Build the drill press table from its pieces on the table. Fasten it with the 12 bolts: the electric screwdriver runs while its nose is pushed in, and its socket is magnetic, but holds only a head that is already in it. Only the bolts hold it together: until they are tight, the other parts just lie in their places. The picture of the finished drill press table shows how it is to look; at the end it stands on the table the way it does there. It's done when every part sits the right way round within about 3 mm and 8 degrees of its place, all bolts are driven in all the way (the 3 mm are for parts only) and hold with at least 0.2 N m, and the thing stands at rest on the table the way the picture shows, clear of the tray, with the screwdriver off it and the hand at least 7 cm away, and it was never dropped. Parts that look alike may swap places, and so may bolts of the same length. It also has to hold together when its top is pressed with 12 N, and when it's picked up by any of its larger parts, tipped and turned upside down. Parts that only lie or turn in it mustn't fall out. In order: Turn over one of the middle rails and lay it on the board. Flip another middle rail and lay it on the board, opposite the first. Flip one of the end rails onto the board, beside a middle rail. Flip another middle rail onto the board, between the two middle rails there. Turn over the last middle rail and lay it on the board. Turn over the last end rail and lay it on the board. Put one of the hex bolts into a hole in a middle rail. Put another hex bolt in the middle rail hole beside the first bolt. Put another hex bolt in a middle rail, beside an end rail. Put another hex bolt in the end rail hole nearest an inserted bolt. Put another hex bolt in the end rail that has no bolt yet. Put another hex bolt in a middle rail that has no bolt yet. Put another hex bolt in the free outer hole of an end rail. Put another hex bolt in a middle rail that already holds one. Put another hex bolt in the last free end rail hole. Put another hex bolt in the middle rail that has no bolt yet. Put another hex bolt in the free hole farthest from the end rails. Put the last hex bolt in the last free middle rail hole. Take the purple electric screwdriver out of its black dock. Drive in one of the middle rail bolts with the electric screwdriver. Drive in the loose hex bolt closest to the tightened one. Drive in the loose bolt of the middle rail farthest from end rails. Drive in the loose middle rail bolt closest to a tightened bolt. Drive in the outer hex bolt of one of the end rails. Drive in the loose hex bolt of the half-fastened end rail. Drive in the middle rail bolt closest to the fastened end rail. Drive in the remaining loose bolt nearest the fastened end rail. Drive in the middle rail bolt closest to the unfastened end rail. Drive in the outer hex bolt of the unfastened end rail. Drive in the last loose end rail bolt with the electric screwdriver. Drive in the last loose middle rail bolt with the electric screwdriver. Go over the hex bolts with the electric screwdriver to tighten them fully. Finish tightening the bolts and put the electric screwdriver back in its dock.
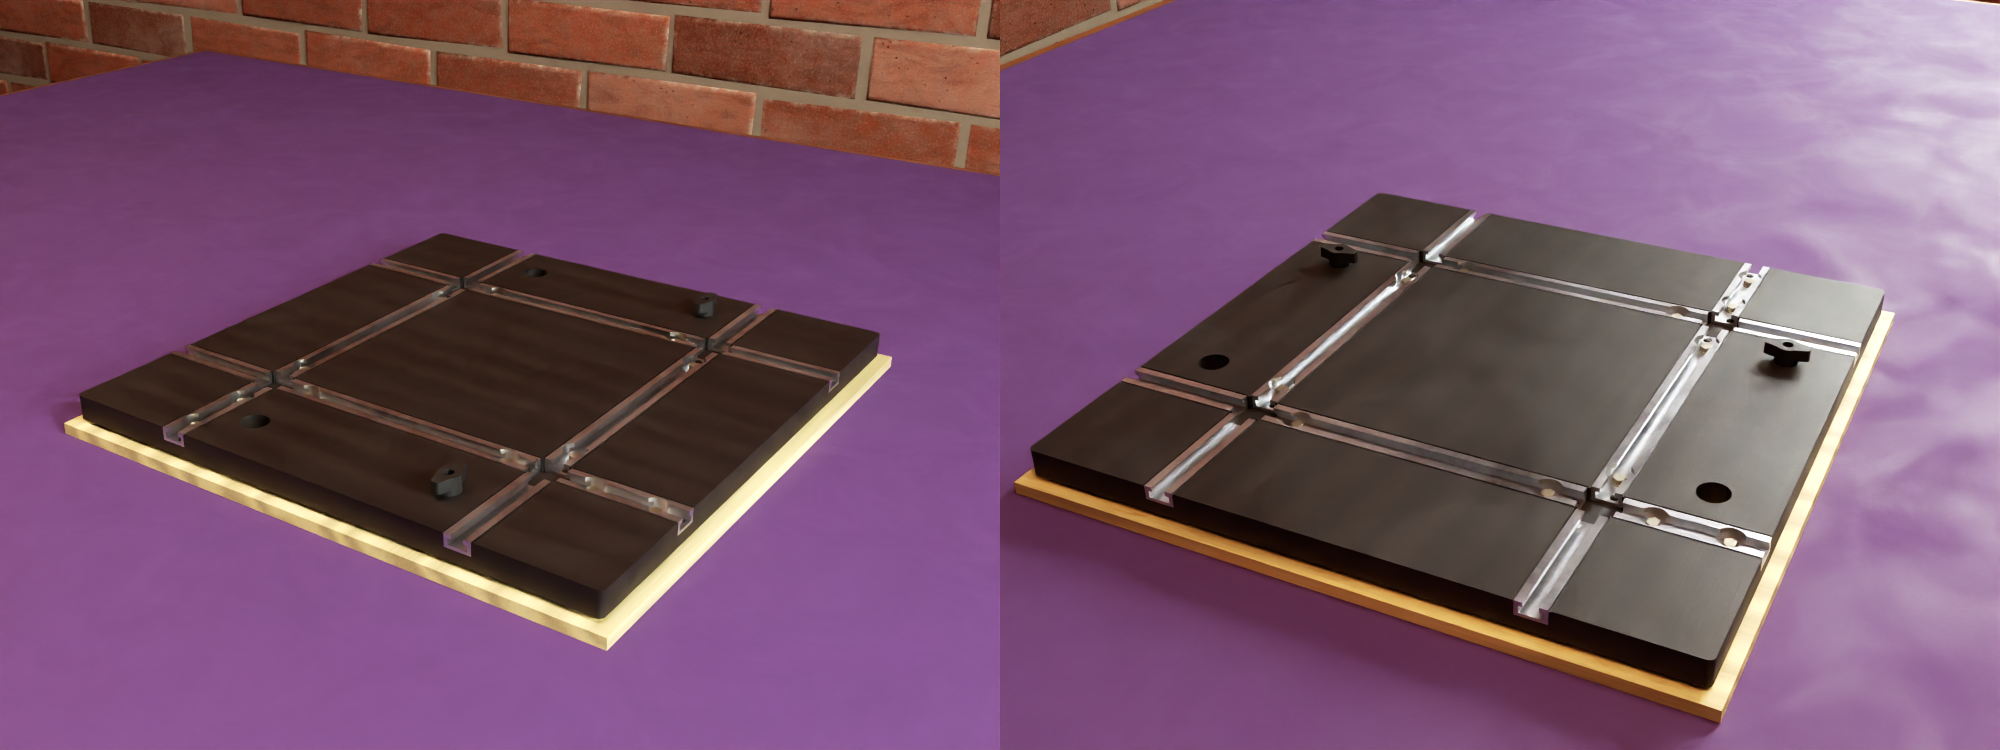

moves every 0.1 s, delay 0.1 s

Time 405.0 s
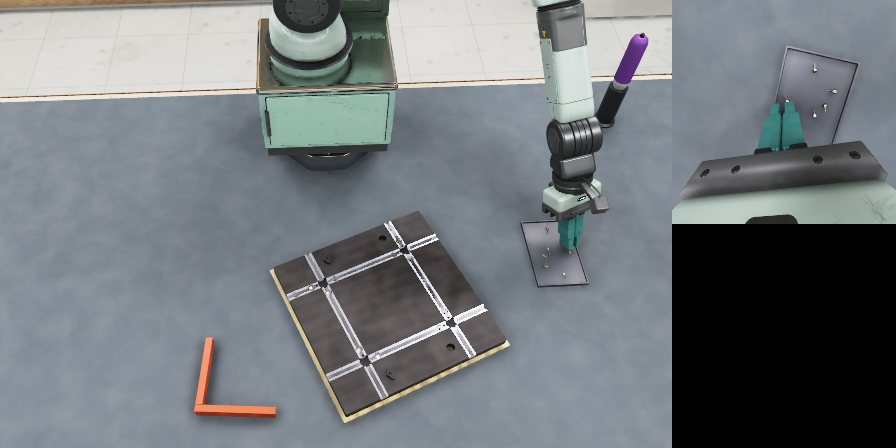C554 R611761432517593466411500455005e575646501

R498491501500490500500
R497493501499490499500
R494494501499491499500
R490500501500492500500
